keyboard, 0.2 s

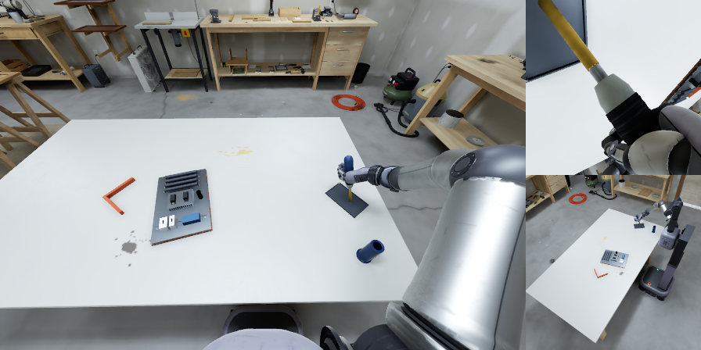R 316 514 470, -4 32 95, -86 47 -20, 0, tips 14 55 99, 17 60 105, 4 32 102, -10 44 100. Base. Head 0 50. Camera 1409, 0 76 65, 100 0 0

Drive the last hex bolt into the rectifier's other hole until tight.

> a8 f3 s8 k1 q7 l3 thumb 0 -2 2 middle 0 -1 -1
